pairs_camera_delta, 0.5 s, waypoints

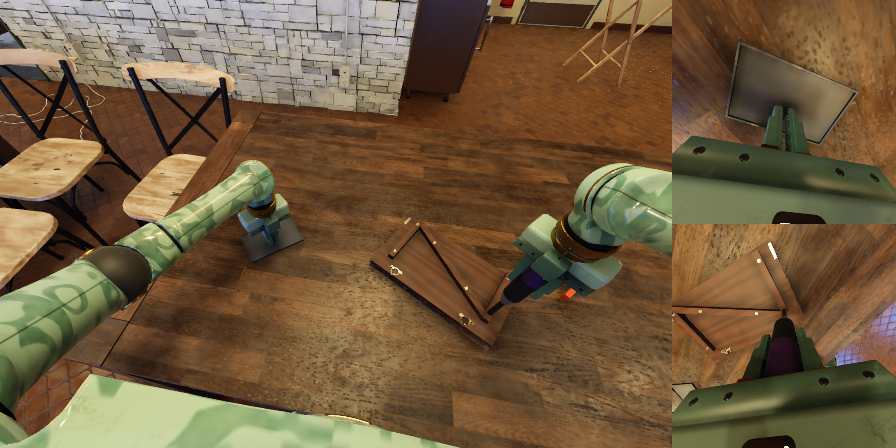R 331 101 482, -1 61 79, 58 65 -49, 33. L -170 37 744, 0 61 79, 80 -48 37, 6. Base. Camera 1395, 0 -61 -79

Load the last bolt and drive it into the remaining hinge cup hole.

R: position x=+0 y=+3 z=+3 rotation rx=+0.2 ry=+0.1 rz=+0.0 grip=-10 | L: position x=+1 y=+2 z=+6 rotation rx=+0.0 ry=+0.0 rz=+0.1 grip=-2 | base forward=+0 left=+0 turn_left=+0.0
